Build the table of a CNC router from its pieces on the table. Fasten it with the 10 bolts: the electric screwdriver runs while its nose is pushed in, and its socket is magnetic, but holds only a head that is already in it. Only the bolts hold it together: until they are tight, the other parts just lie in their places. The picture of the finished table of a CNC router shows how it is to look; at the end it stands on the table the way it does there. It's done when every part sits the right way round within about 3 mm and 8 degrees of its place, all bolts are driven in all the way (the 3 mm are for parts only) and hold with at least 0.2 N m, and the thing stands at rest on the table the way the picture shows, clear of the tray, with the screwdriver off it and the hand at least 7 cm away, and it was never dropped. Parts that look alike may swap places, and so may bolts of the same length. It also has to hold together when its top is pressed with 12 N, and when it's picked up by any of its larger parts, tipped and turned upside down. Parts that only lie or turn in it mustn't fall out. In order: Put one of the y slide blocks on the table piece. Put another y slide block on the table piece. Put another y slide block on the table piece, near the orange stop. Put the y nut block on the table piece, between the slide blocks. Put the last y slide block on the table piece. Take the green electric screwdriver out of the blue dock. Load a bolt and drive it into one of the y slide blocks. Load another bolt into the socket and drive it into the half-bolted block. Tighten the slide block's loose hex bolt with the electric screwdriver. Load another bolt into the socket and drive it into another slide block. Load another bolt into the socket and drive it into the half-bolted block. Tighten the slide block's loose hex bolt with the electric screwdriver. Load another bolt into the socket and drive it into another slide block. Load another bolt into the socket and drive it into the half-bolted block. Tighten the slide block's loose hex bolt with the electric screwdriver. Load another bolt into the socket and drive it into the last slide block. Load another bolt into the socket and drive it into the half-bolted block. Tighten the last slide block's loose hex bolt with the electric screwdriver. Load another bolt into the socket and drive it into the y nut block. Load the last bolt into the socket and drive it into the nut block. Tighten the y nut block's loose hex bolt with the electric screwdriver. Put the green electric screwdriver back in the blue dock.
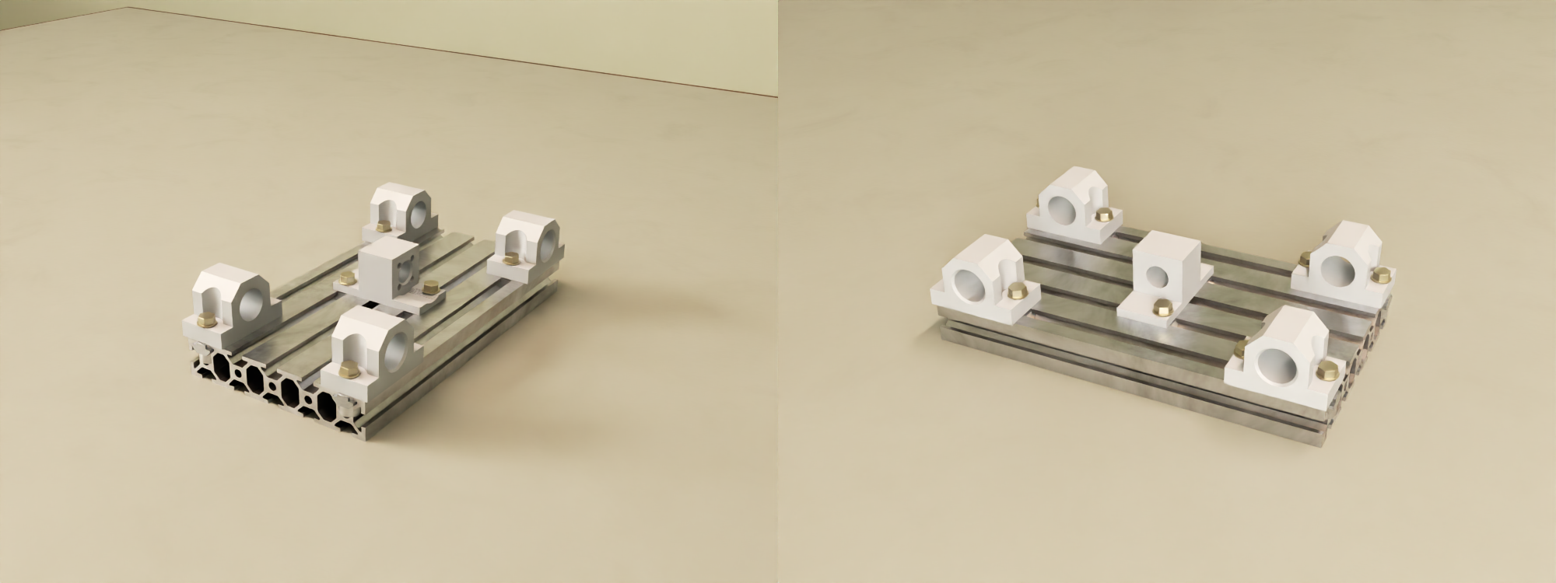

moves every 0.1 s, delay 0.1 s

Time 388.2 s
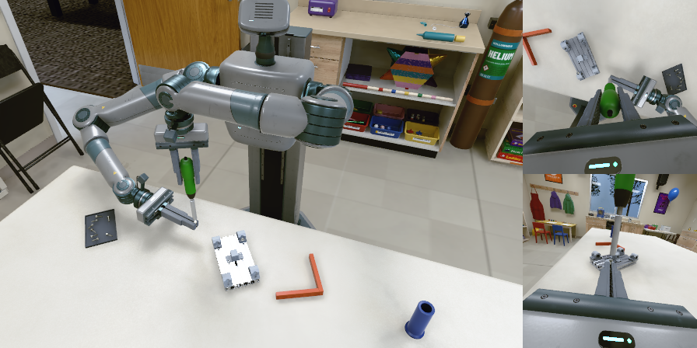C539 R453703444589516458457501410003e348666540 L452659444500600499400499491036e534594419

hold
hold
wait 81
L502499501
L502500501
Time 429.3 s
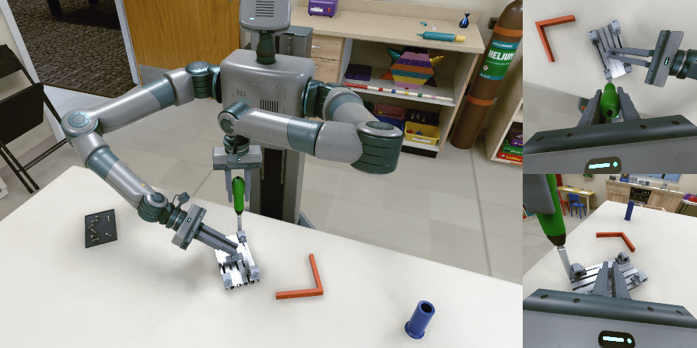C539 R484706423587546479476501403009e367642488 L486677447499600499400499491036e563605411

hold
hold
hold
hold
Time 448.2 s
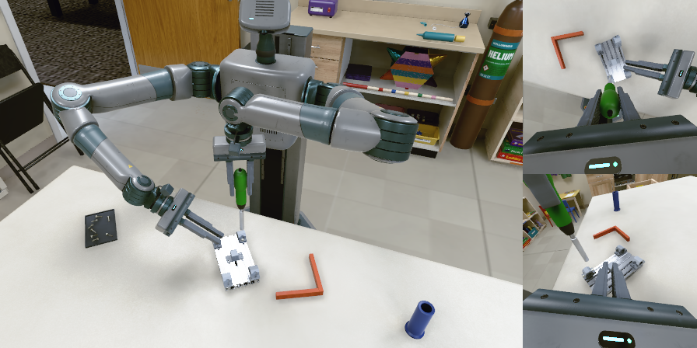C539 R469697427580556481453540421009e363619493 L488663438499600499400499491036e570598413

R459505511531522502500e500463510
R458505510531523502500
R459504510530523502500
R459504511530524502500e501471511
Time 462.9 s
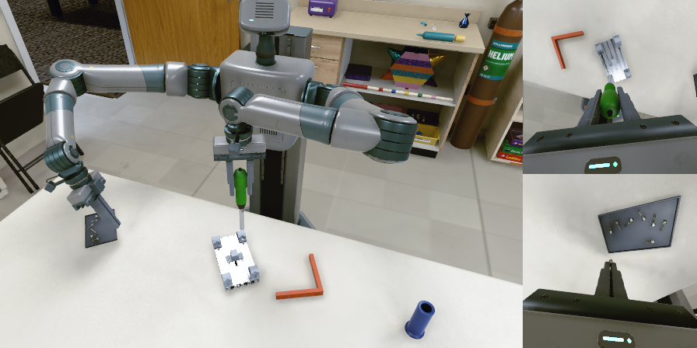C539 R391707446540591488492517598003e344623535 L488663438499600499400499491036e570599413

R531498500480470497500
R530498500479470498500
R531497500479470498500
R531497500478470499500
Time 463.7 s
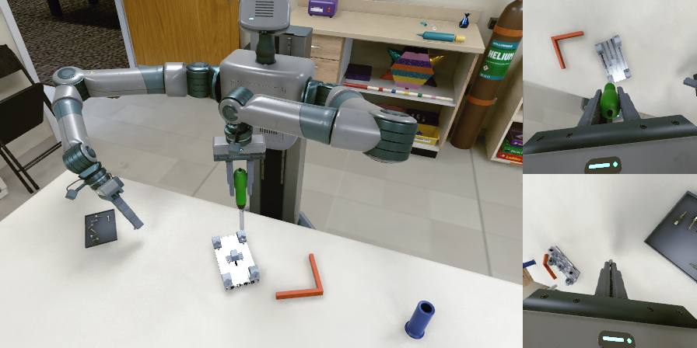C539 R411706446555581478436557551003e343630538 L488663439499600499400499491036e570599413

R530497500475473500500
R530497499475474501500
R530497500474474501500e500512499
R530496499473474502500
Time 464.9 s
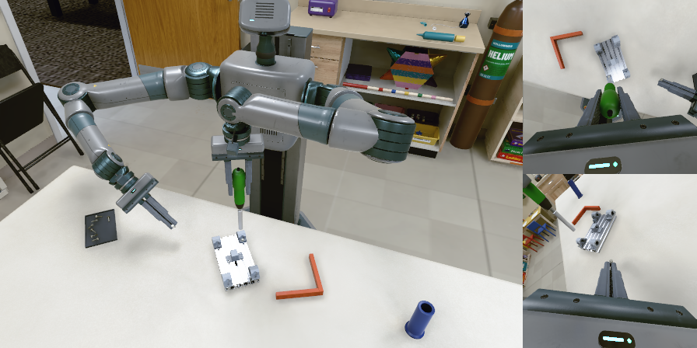C539 R438704445572561468434547442003e344644536 L485662439499600499400499491036e565597413

R529497500469480505500 L450484510
R527497500470482504500 L444482511e443488508
R526497499473484504500 L441482510
R523498500477487504500 L443485510
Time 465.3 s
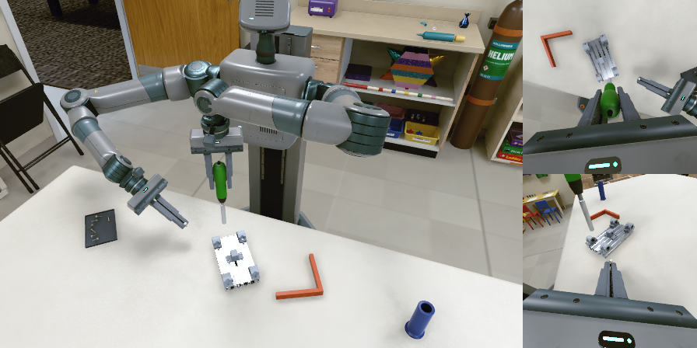C539 R447703445577553464449517416003e345650535 L467657442500600500400500491036e548594415

R518497499482490503500 L452494509
R512498500488493502500 L463502507
R507498500 L477510505
L488511503
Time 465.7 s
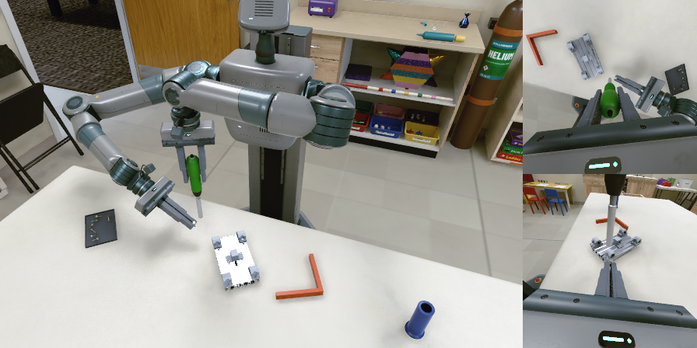C539 R452703444579549463457502410003e346653534 L453657444500600499400500491036e535594418

L496508502
hold
hold
hold
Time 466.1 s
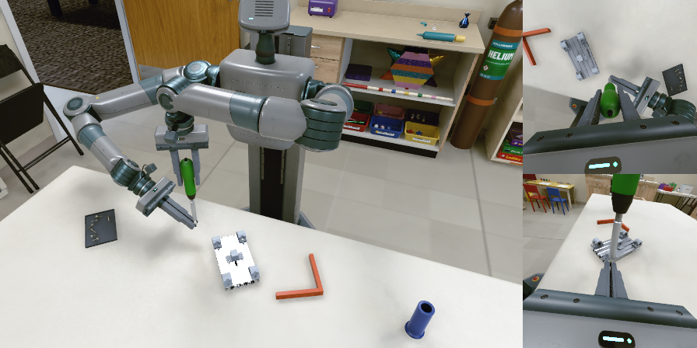C539 R452703444579548463457501410003e346653534 L452660444499600499400499491036e533595418

hold
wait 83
L502500500e500499500
L502503499
L502505499
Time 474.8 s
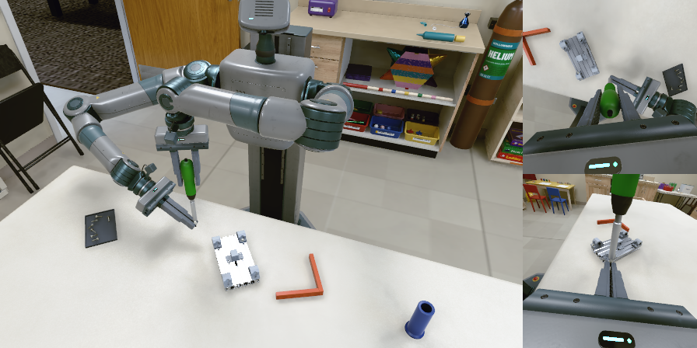C539 R452703444579548463457501410003e346653534 L452660444499600499400499491036e534595418

L502507500
L502509501
L502510501
L501508501
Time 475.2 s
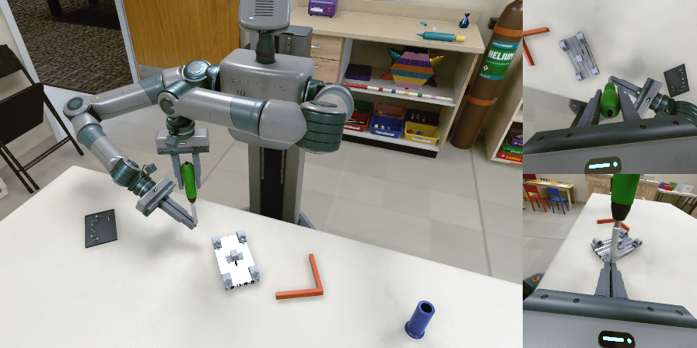C539 R452704445579549463457502410003e346653534 L452663444499600499400499491036e534596417

L501505501
R502495500 L501502502
hold
L501501502
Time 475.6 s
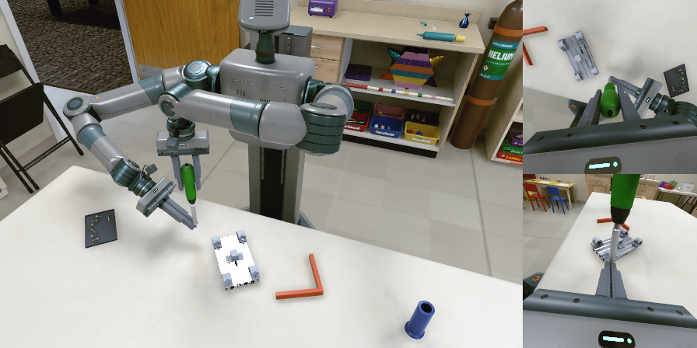C539 R452704444579549463457501410000e346653533 L452663444499600500400499491036e534597417

R501496501499500499500
L499499502
L500498502
L501498501
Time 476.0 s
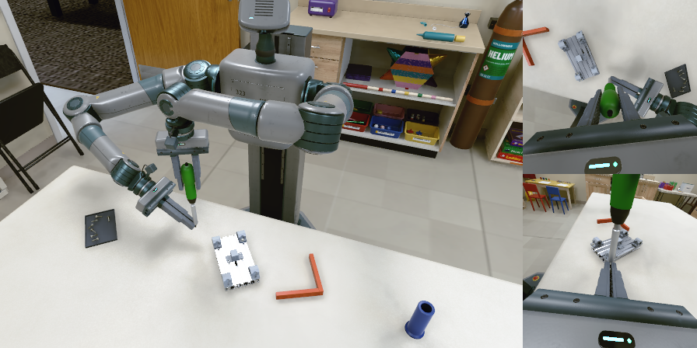C539 R452703444579549463457501410003e346653534 L452663444500600499400500491036e533596418

L502498501
hold
L501499501
hold
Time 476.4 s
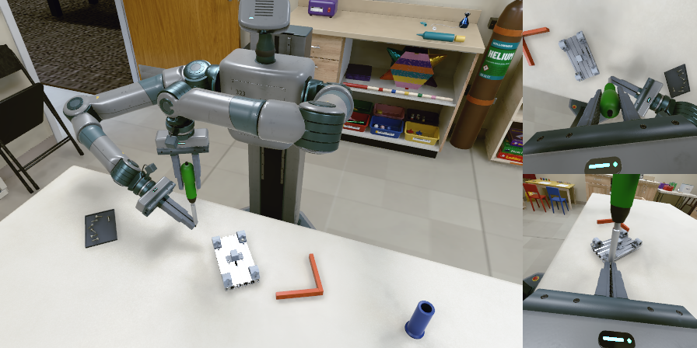C539 R452703444579549463457501410003e346653534 L452663444500600499400500491036e533596418

hold
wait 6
L501498501
L501497501
L501496501
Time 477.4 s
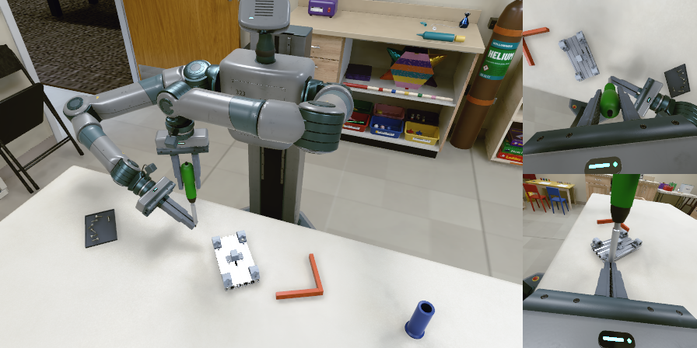C539 R452703444579548463457501410003e346653534 L452662444500600499400500491036e533596418

L501496501
L501495501
hold
L502495500
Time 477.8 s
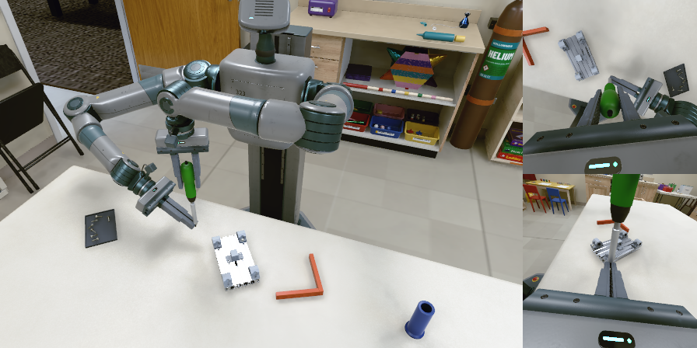C539 R452703444579548463457501410003e346653534 L452662444499600499400499491036e533596418

L501495500
hold
hold
hold
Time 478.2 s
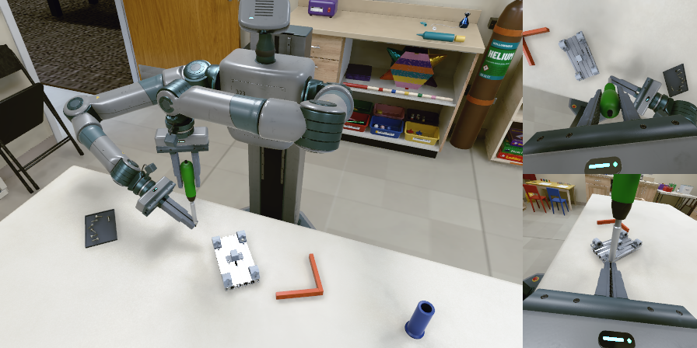C539 R452703444579548463457501410003e346653534 L452661444499600499400499491036e533595418

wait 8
L502497501
L502495501
L502494501
L502494500
hold
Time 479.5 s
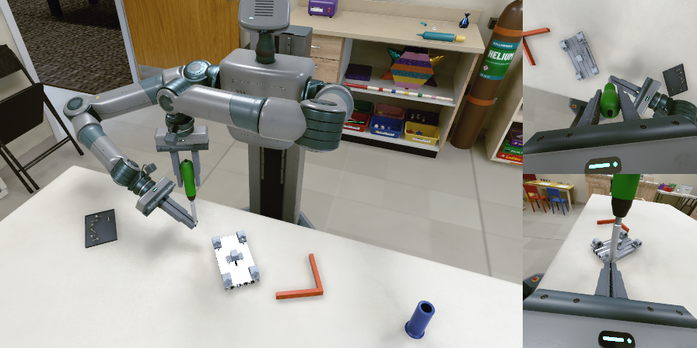C539 R452703445579548463457501410003e346653534 L452660444499600499400499491036e533595418

hold
L501498501
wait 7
R502499501499500499500
R502499501499500498500
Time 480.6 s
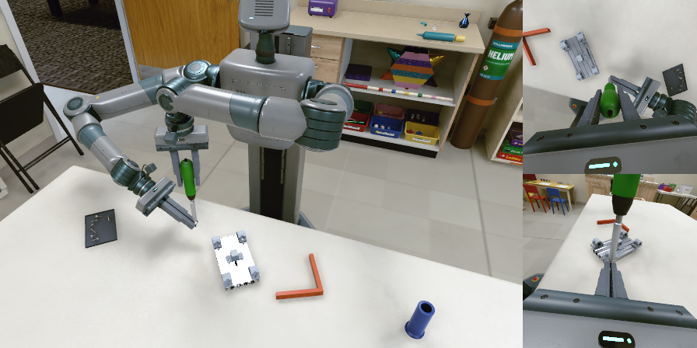C539 R452703445580548463457501410003e346654534 L452660444499600499400499491036e533595418

R502499501497500494500
R502498500495500490500
R503498500493500485500e506536518
R503498500491500480500e509545521
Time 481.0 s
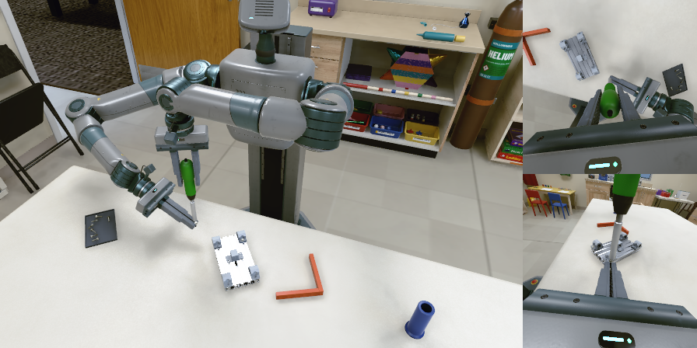C539 R452703445583541462458501409003e347660538 L452660444499600499400499491036e533595418

R503498500490501479500
R502497500490501479500
R501497500491501483500
R500498500493501487500
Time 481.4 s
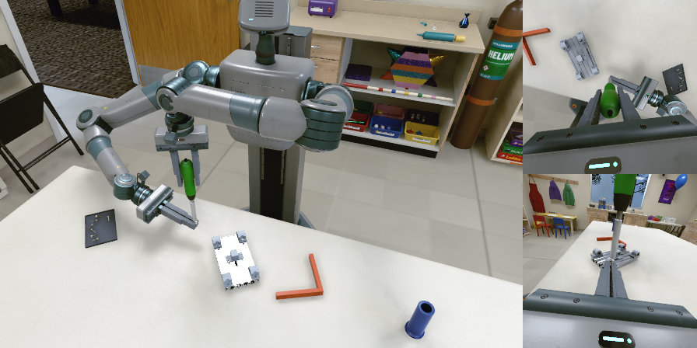C539 R453702444589518459458502409003e351675545 L452660444499600499400499491036e533595418

R501498500495501491500
hold
hold
hold
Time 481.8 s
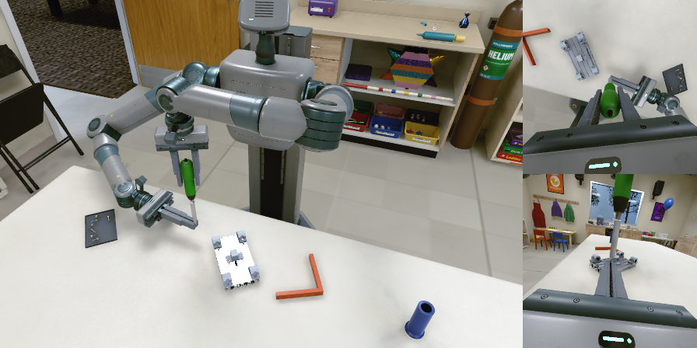C539 R453702444590507458457501410003e353681547 L452660444499600499400499491036e533595418

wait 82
L502499501
L502500501
L503503501
L502506501
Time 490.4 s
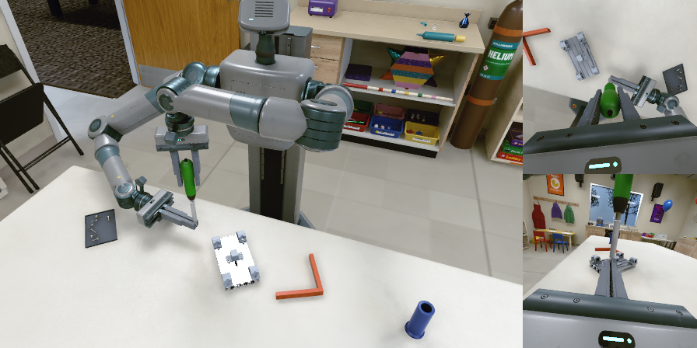C539 R453702444590507457457501410003e353681547 L452660444499600499400499491036e534595418

L502508501
L501509501
L501507501
L502505501
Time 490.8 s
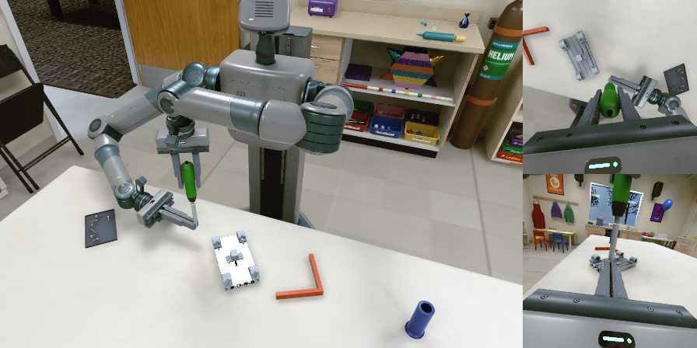C539 R453703444590508457457501410003e353681547 L452663444499600500400499491036e534597417

L502502501
L501501501
Le497498501
L500501501
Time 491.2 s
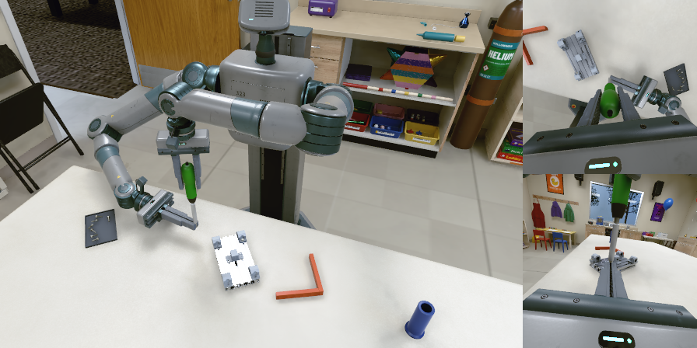C539 R453703444590508457457501410003e353681547 L452663445499600500400499491036e534597417

L500500501
L501499501
L501499500
L502499500
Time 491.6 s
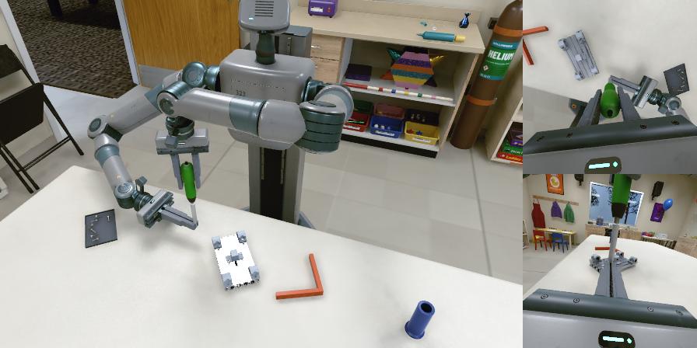C539 R453703444590508457457501410003e353681547 L452662445500600500400499491036e533596418

L502499500
hold
hold
hold
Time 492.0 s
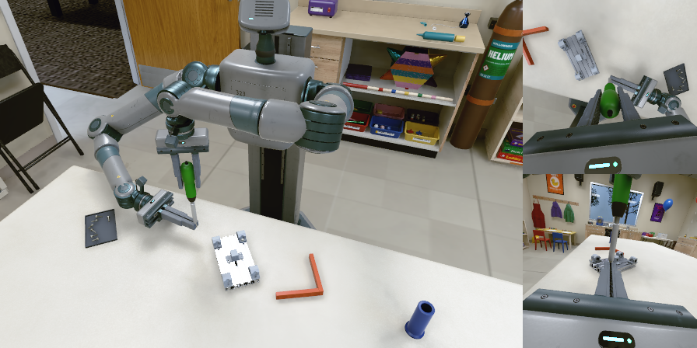C539 R453702444590508457457501410003e353681547 L452662445499600500400499491036e533596418

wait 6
L502499500
L502498500
L502497500
L502496501
hold
L502496501
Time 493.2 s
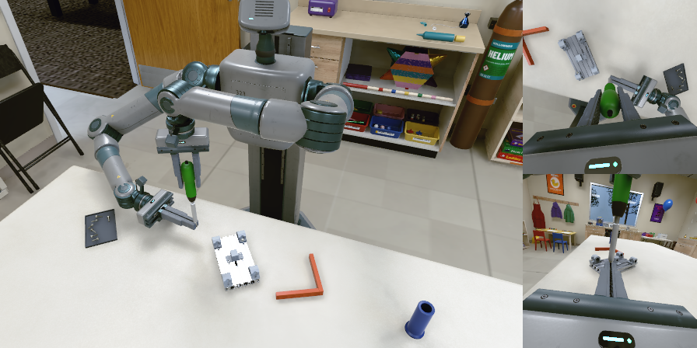C539 R453702444590507457457501410003e354681547 L452661445499600500400499491036e534595418

L501496501
L501495500
hold
hold
